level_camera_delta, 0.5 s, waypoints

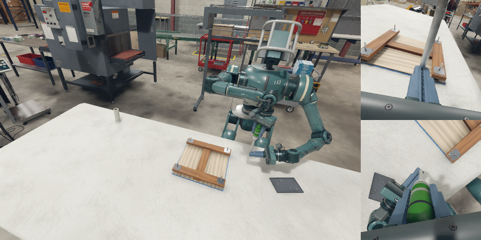R 430 564 726, -1 100 0, -61 -1 79, 31. L 439 715 723, -94 23 27, 27 0 96, 2. Base. Camera 1595, 2 56 82, 100 -4 0

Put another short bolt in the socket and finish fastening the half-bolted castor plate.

R500499501500499499469 L502499500500500500506 B500500500
